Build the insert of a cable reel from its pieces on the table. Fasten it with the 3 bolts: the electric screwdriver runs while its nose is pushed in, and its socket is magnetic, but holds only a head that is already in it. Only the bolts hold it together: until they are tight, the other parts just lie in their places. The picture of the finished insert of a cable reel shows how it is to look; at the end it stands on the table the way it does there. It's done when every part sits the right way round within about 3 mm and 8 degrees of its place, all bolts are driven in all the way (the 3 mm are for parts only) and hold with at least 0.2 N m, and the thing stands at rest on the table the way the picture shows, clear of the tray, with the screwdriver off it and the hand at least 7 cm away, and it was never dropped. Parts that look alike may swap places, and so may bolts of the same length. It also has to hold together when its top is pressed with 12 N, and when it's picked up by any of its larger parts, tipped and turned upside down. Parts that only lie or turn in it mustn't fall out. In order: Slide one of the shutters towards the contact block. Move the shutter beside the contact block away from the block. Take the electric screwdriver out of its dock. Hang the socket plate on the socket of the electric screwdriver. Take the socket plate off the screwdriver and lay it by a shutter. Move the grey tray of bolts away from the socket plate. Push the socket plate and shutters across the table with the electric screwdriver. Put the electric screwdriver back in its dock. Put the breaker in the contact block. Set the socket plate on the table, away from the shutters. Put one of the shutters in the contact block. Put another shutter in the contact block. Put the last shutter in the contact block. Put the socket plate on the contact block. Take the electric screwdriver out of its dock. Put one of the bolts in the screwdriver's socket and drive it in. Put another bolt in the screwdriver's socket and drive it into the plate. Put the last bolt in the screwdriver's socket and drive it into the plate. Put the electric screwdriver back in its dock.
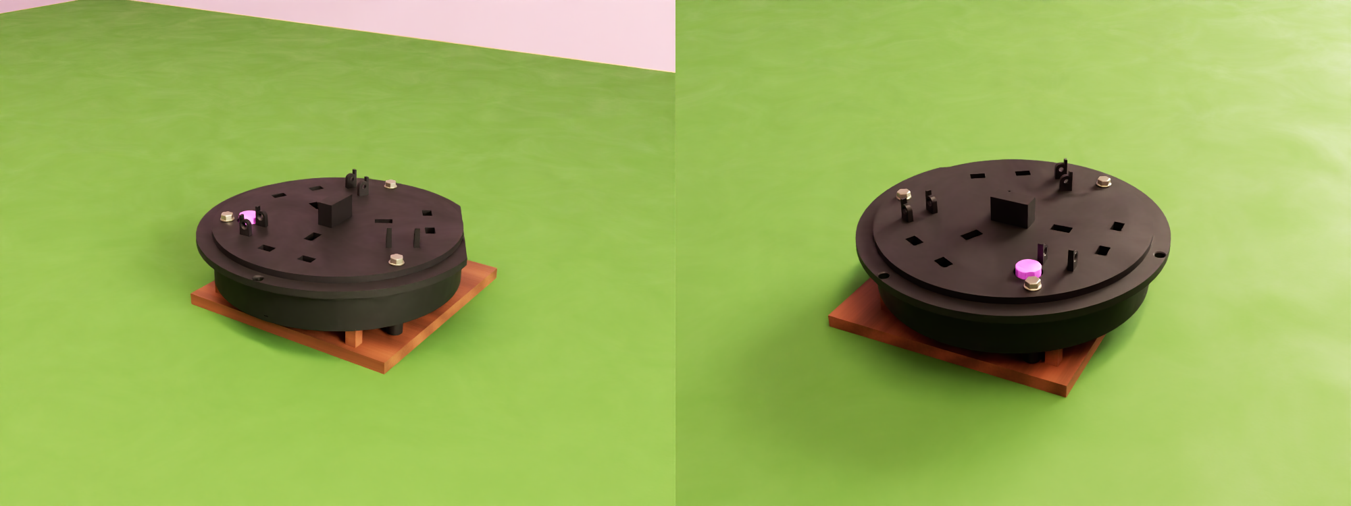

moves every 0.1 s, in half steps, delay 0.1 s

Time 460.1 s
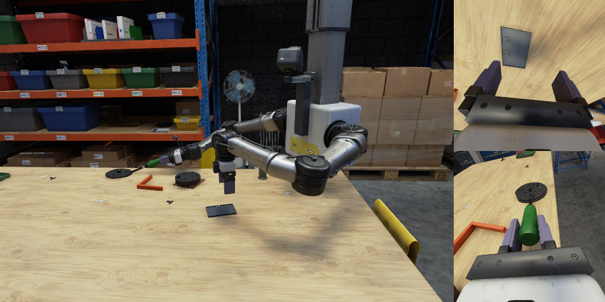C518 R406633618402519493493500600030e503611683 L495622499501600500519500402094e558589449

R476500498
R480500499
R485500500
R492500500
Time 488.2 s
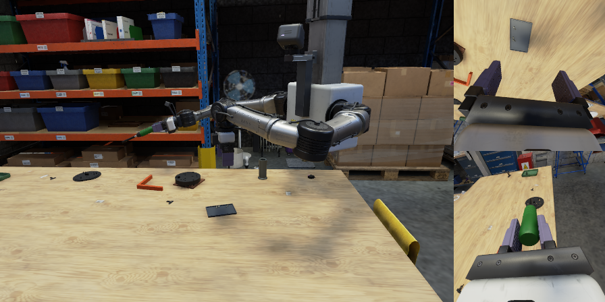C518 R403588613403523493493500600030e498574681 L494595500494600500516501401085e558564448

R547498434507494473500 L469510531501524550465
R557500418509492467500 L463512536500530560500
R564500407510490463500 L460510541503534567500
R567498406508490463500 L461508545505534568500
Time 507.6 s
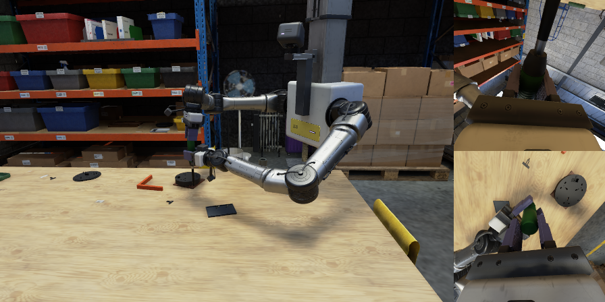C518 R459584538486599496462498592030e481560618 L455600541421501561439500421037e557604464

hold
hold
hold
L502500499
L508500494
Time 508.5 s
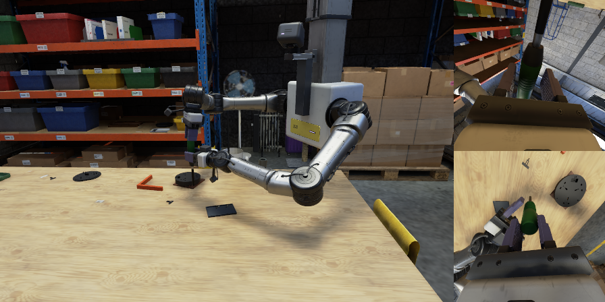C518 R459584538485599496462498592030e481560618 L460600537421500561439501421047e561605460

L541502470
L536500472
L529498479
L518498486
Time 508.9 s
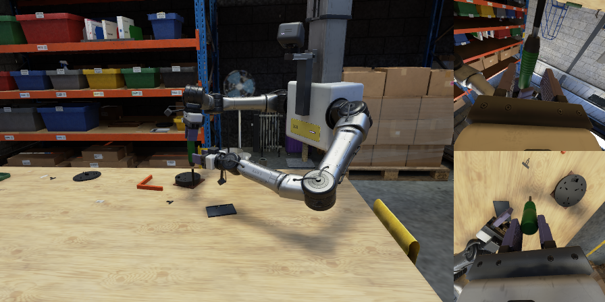C518 R459584538485599496462499592030e481560618 L467600531421501561439501421047e569605454

L508498494
L502498499
hold
hold
hold
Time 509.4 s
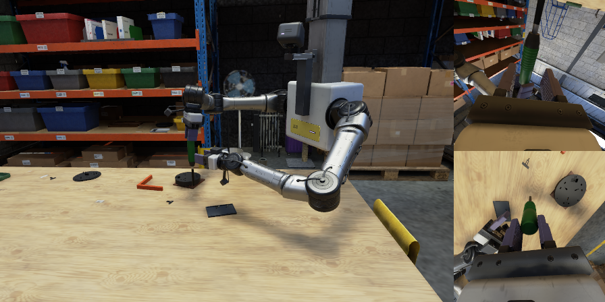C518 R459584538485599496462498592030e481560618 L469600531421500561439501421047e570605453

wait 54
L503500497
L508500494
L518500486
L526500480
L537500471497500497500
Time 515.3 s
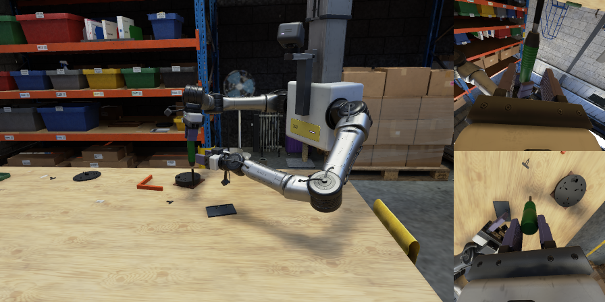C518 R459584538485599496462498592030e481560618 L471600529421500561439501421047e574605450

L545502462494500492500
L556502455488500484500
L565500449481500476500
R500504500 L574500441475500469500
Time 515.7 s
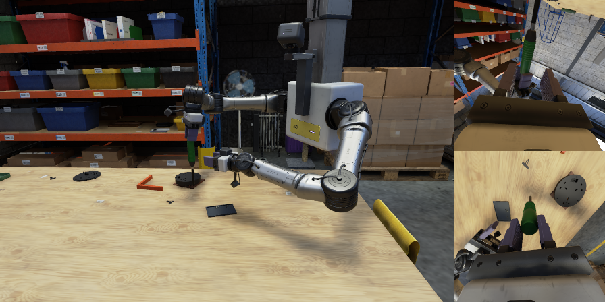C518 R459584538485599496462498592030e481560618 L482600520421511560440500420047e583593439

R500512500 L580504434469500461500e555362442
R498522499 L584504427466500456500e561364456
R500530500 L586502428467500454500
R500536500498500499500 L586500428465500453500
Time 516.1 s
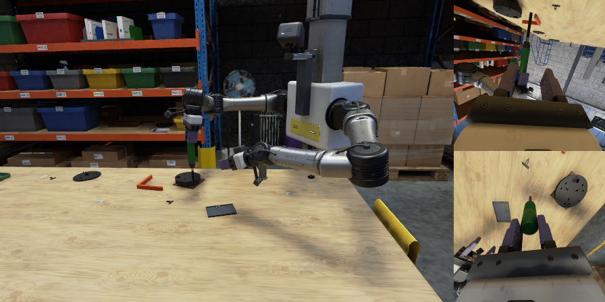C518 R459588538485599496462498592030e481562618 L499600506428545553440500420047e596565429

R500540500 L588506428465502453500
R499532502 L590504429465502453500
R499528502 L592502427465502451500
R498520499 L592498425465502451500
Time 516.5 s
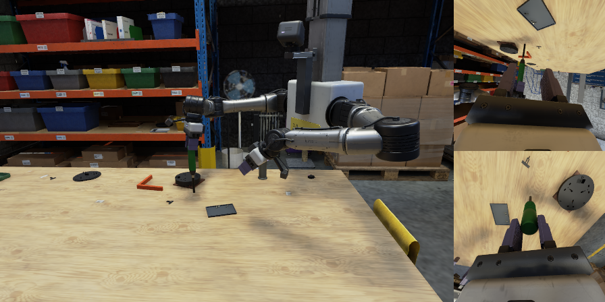C518 R459596538486599495462499592030e481566620 L518601491449577538440500420047e609555426

R498514499 L594496426465500453500
R500506500 L592496427464500455500
L587494430466500456500
L574494439472500459500
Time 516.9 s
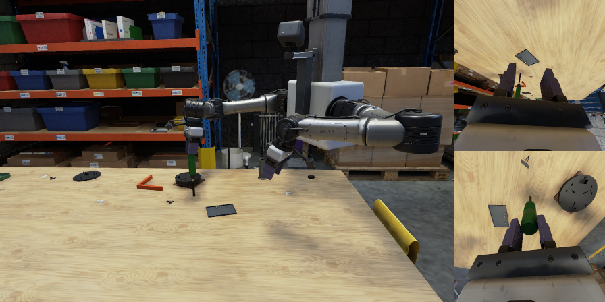C518 R459599538486599495462499592030e481567620 L538601475478596516440499420047e619552426

L559494450476500467500
L540496465481500476500
L524498480489502487500
L511500490496502493500
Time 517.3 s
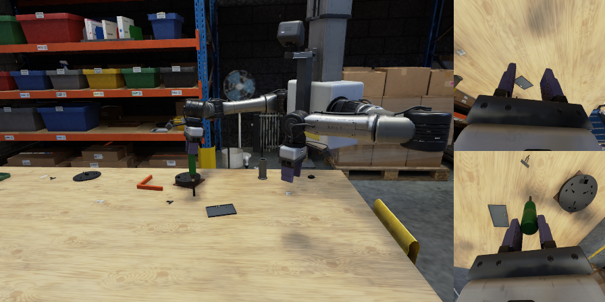C518 R459599538486599495462499592030e481567620 L549600466498600501440500420047e622551426

hold
hold
hold
hold
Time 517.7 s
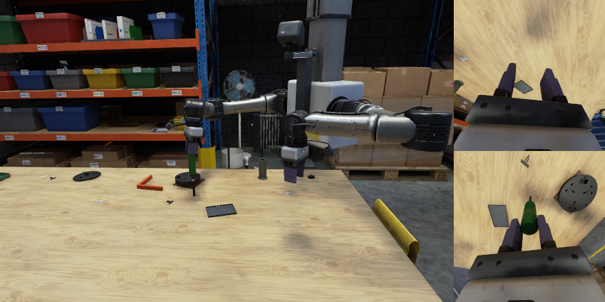C518 R459598538486599495462499592030e481567620 L550600465500600500439500421047e622551426

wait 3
R500500500
R500504500
R500506500
R500506500
R500504500
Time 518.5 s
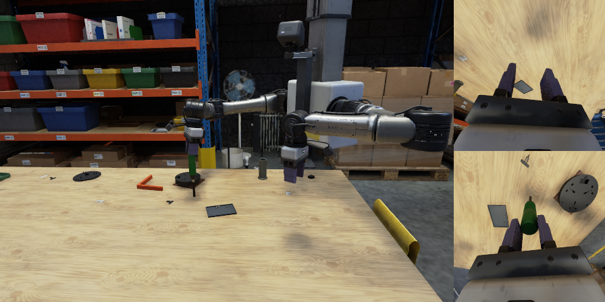C518 R459600538486599495462499592030e481568620 L550600465500600500439500421047e622551426

R500502500
hold
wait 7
R500498500500500500509
hold
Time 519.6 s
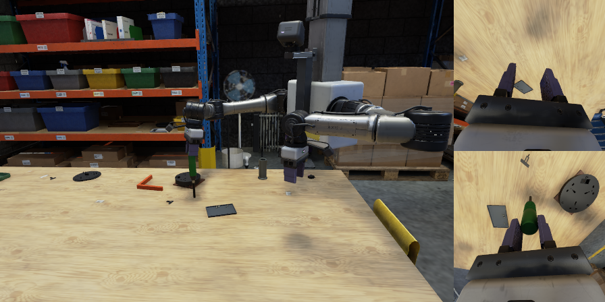C518 R459600538486599495462499592030e481568620 L550600465500600500439500421047e622551426

hold
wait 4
R498500499
hold
R500502500
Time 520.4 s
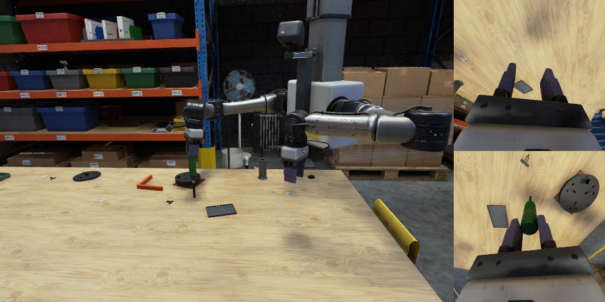C518 R459601538486599495462499592030e481569620 L550600465500600500439500421047e622551426

hold
R500502500
R500504500
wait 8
R500504500500500500490
hold
hold
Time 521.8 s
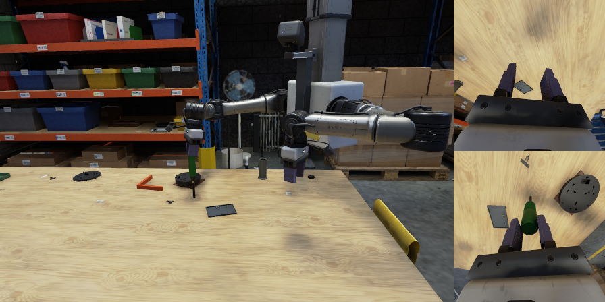C518 R459601538486599495462499592030e481569620 L550600465500600500439500421047e622551426

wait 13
R500500500
R500494500
R502484501
R500472500
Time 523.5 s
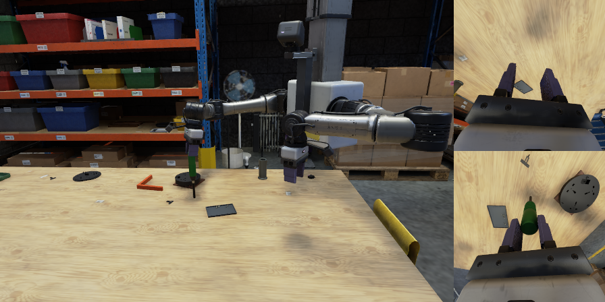C518 R459600538486599495462499592030e481568620 L550600465500600500439500421047e622551426

R499464502
R498460501
R499462502
R501468498
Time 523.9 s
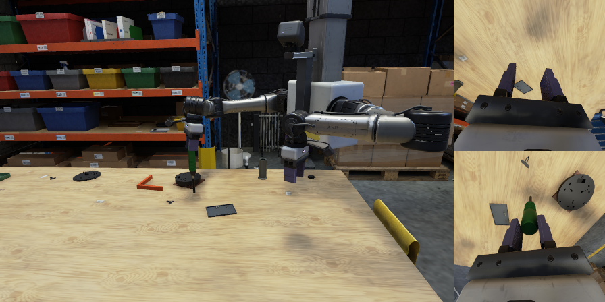C518 R459593539486599495462499592030e481564619 L550600465500600500439500421047e622551426

R501476496
R501486498
R500492500
hold
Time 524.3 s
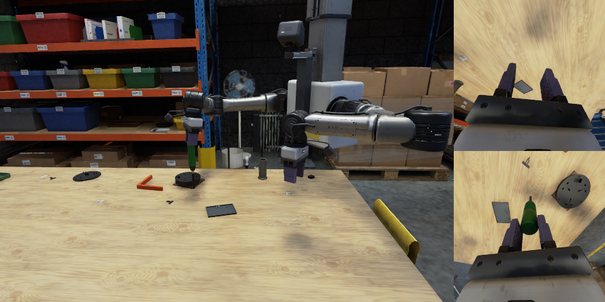C518 R459589538486599495462499592030e481563619 L550600465500600500439500421047e622551426

R500498500
hold
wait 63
R500502500
R500508500
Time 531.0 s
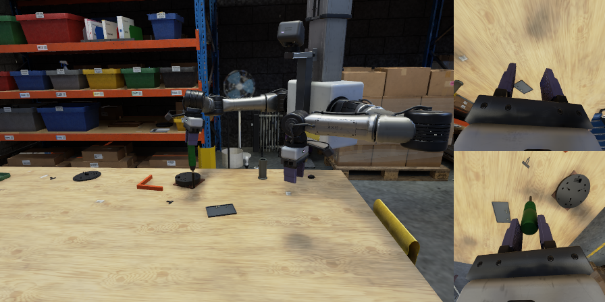C518 R459589538486599495462499592030e481563619 L550600465500600500439500421047e622551426

R500516500
R500522500
R500528500
R500530500
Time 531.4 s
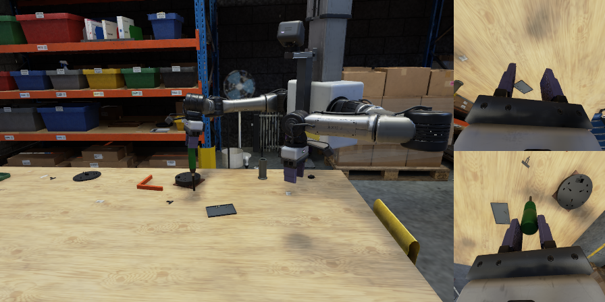C518 R460594538486599495462499592030e481565619 L550600465500600500439500421047e622551426

R500526500
R500522500
R498518499
R498512499
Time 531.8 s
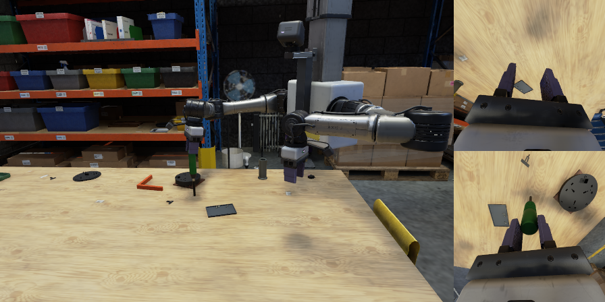C518 R460599538486599495462499592030e481568619 L550600465500600500439500421047e622551426

R500506500
R500502500
hold
hold
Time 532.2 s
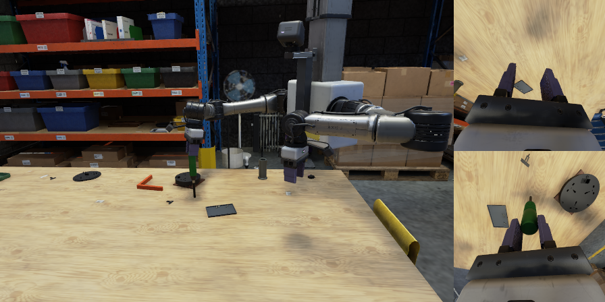C518 R459600538486599495462499592030e481569620 L550600465500600500439500421047e622551426

hold
hold
hold
R500498500500500500509
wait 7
R498500499
R498502499
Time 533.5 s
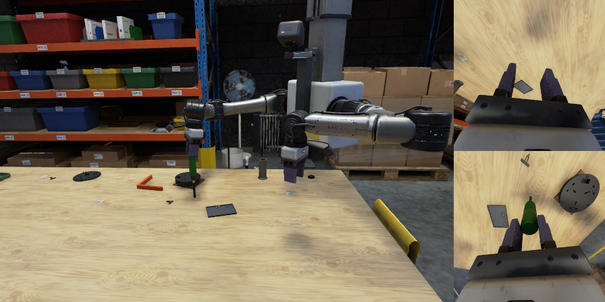C518 R460600538486599495462499592030e481569620 L550600465500600500439500421047e622551426

R500502500
hold
R500502500
R500504500
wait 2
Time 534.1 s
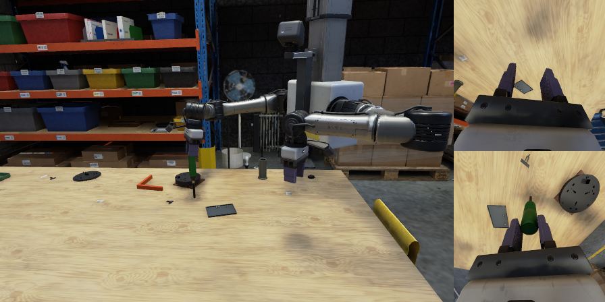C518 R459601538486599495462499592030e481569620 L550600465500600500439500421047e622551426

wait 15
R500506500
hold
R500508500
hold
hold
R502508501
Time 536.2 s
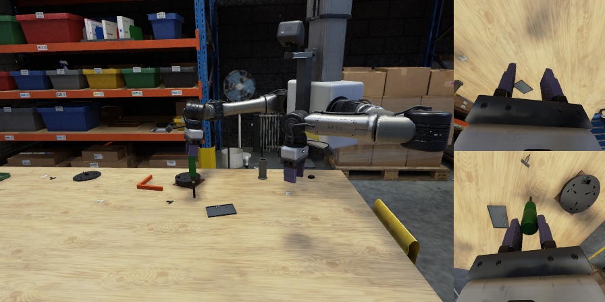C518 R459601538486599495462499592030e481569620 L550600465500600500439500421047e622551426

hold
R499508502
R499508502
hold
R502504501
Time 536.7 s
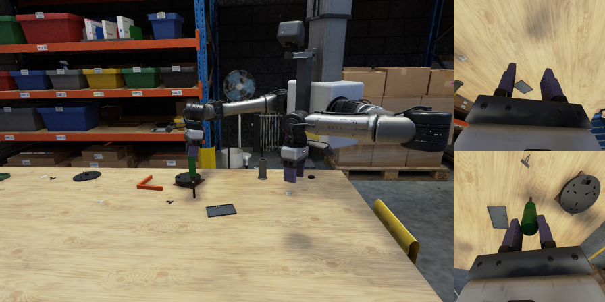C518 R459601538486599494462500592030e481570620 L550600465500600500439500421047e622551426

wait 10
R501506502
hold
R501508502 L502500501
hold
hold
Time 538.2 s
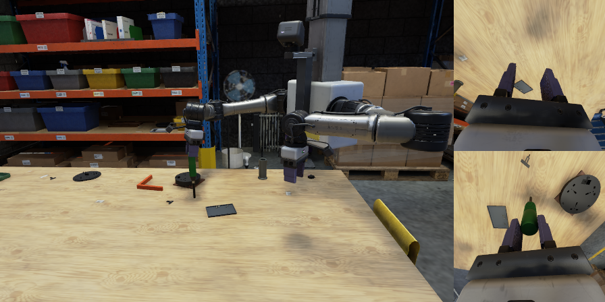C518 R459601538485599494462500592030e481570620 L550600465500600500439500421047e622551426

hold
hold
R501508502
hold
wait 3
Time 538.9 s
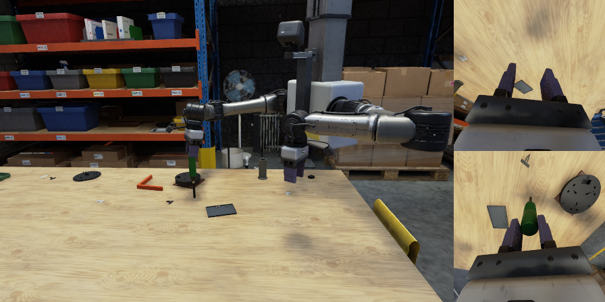C518 R459602538485599494462500592030e481570620 L550600465500600500439500421047e622551426

hold
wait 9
R499506502500500500490
hold
hold
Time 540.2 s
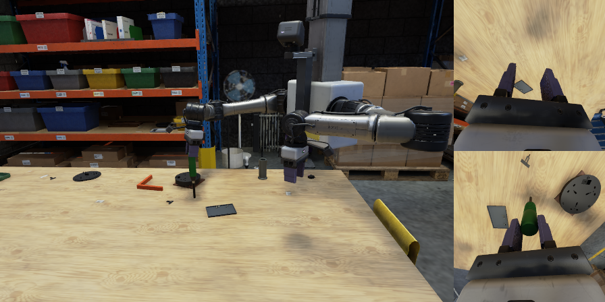C518 R459602538485599494462500592030e481570620 L550600465500600500439500421047e622551426

hold
hold
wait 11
R500500500
R500494500
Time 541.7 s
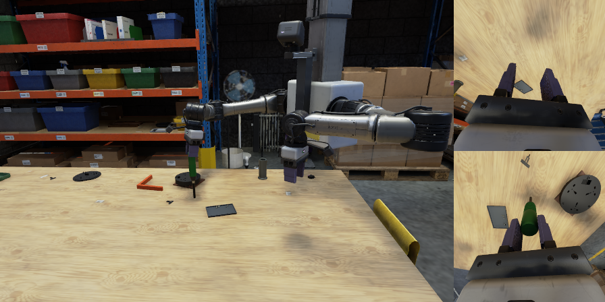C518 R459602538485599494462500592030e481570620 L550600465500600500439500421047e622551426

R502484501
R500472500
R498464499
R499462498
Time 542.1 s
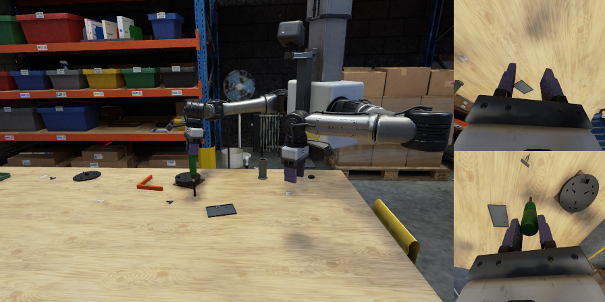C518 R459598538486599494462500592030e481567620 L550600465500600500439500421047e622551426

R501464498
R500470500
R500478500
R500486500
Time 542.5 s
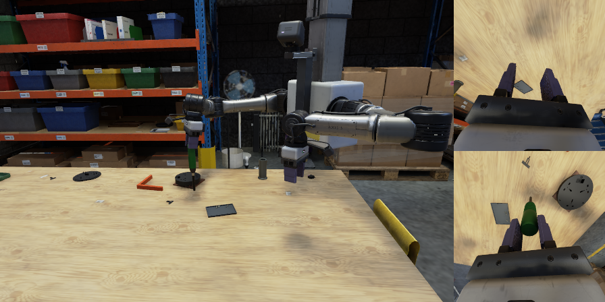C518 R459591538486599494462500592030e481564619 L550600465500600500439500421047e622551426

hold
hold
hold
R500498500
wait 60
R500494500
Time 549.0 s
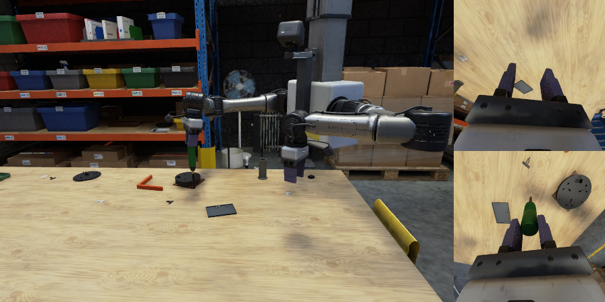C518 R459590538485599494462500592030e481564619 L550600465500600500439500421047e622551426

R500488500
R500476500
R498468499
R498458499e501470496
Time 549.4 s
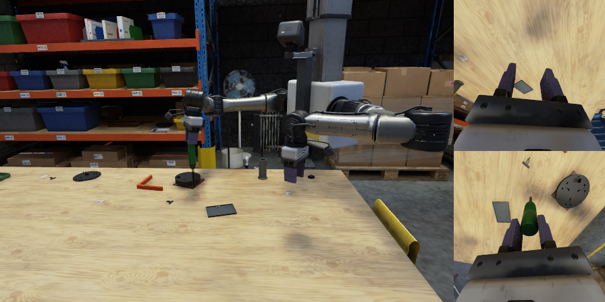C518 R459586538486599494462500592030e481562618 L550600465500600500439500421047e622551426

R500454500
R500456500e501462498
R500464500e502458499 Le500506500
R498472499
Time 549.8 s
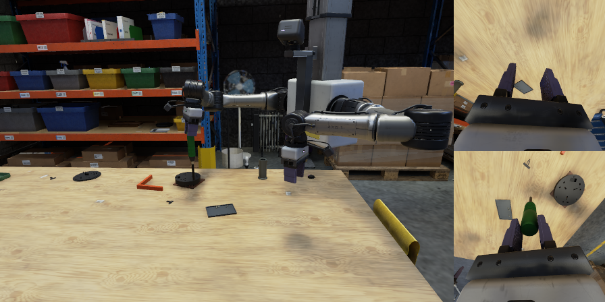C518 R459577538486599494462500592030e481554618 L550600465500600500439500421047e622551426

R500482500
R501486498
hold
hold
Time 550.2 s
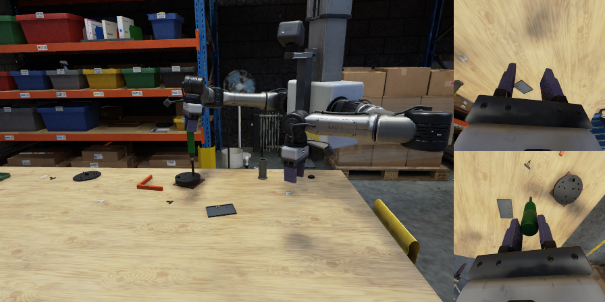C518 R459575538486599494462500592030e481552618 L550600465500600500439500421047e622551426

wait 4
R499498502
R500492508
R500480523498502499500e500478525
R501464542496502501500e501462550
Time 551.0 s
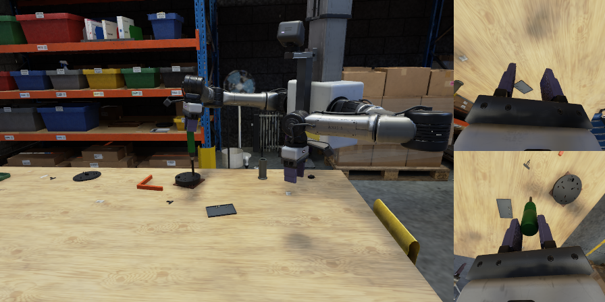C518 R459574540486599494462500593030e481551620 L550600465500600500439500421047e622551426

R506452564494502500500e503454573
R512444580490502497500e509450591
R521440591489502493500e518446604
R530442597489504493500e526448611
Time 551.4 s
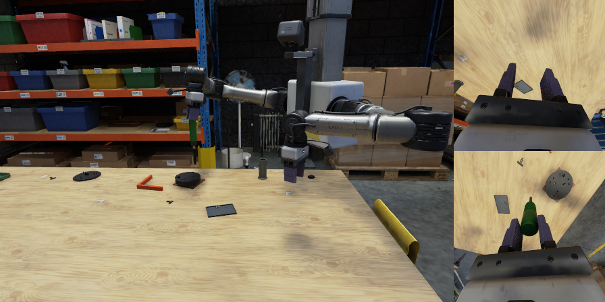C518 R462563556487598488464507593030e483540638 L550600465500600500439500421047e622552426

R538448597488504491500e532454612
R542458590488504491500e536464605
R542468575490504491500e536474588
R538476558492502492500e532484567
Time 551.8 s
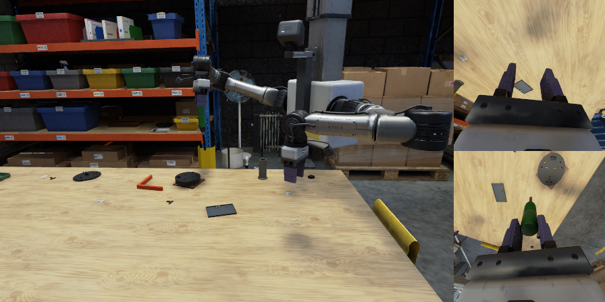C518 R471554575493598480467517593030e491533660 L550600465500600500439500421047e622551426

R527484538493502494500
R514492518
hold
hold
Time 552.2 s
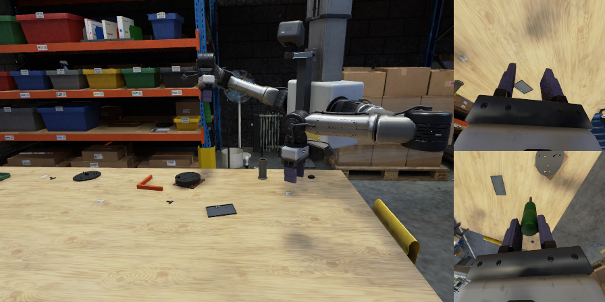C518 R475552580495597477469520593030e494532666 L550600465500600500439500421047e622551426

hold
hold
hold
R502504499502498499500e502492499
R513518497509496496500e504482493
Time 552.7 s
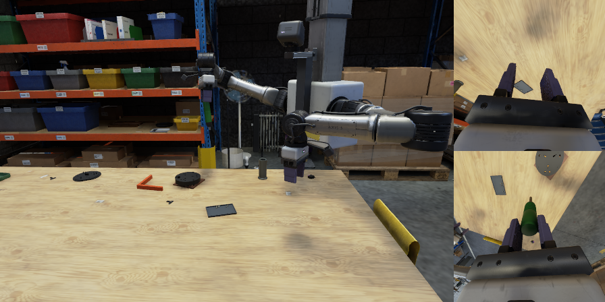C518 R475552580495597478468519593030e494532666 L550600465500600500439500421047e622551426

R528536497519492497500e502474484
R537548500526490497500e504468478
R536548504528490495500e504468478
R527536509522494496500e504476485
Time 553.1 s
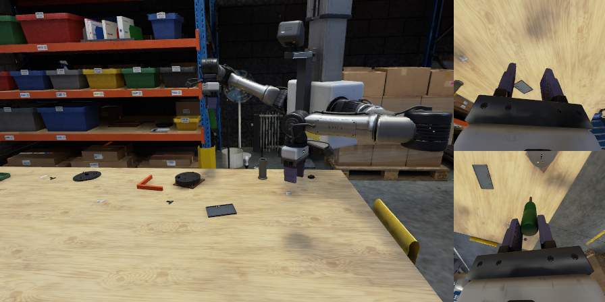C518 R481562580499600495463505593030e494526662 L550600465500600500439500421047e622552426

R513516506
R503504503
R500498500500500500500
hold
